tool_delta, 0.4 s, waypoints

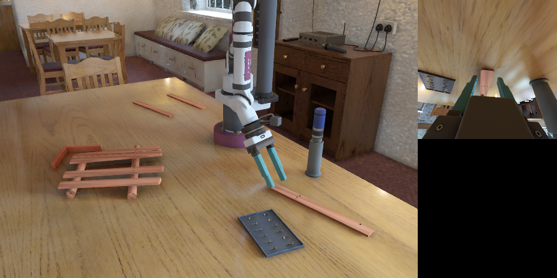R 184 522 878, 39 82 -42, 72 1 69, 46. Camera 550, -1 41 91, 100 1 0

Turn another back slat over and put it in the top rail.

R508499510502500503500
